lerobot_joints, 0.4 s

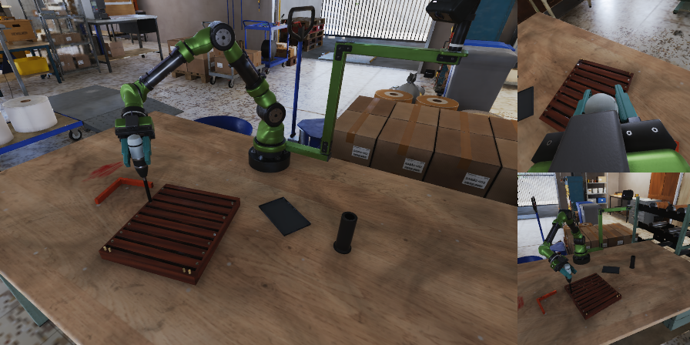R joints 37 29 -2 95 40 80 -138, 475 -153 201, 57 58 -58, 71 -71 0, 41. Camera 871 459 586, -72 -42 -54, -51 86 1
{"j1.pos": 37.2, "j2.pos": 28.7, "j3.pos": -1.7, "j4.pos": 94.7, "j5.pos": 39.8, "j6.pos": 79.5, "j7.pos": -138.3, "grip.pos": 44}

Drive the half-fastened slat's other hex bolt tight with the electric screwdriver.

{"j1.pos": 37.2, "j2.pos": 28.9, "j3.pos": -1.7, "j4.pos": 94.7, "j5.pos": 39.8, "j6.pos": 79.4, "j7.pos": -138.3, "grip.pos": 34}
